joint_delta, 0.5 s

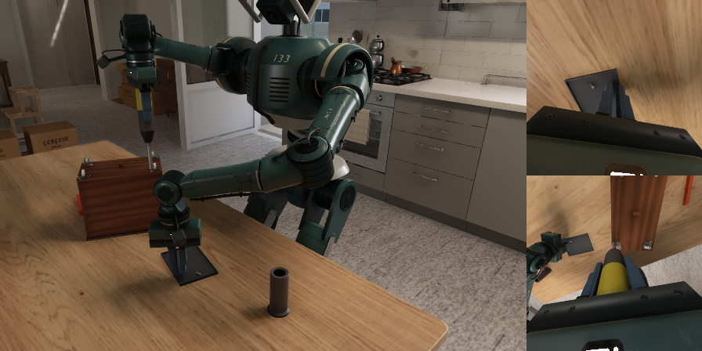R joints 107 34 -88 101 -74 97 80, 436 -116 340, 1 0 -100, -21 -98 -1, 37. L joints 66 25 -87 75 -110 78 -76, 507 125 28, -1 0 -100, 79 -61 0, 8. Torso joints 409. Base. Camera 881 823 577, -62 -68 -38, -74 67 1

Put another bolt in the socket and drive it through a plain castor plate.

R498499496501498500506464 L500499500499500500500501 B500500500
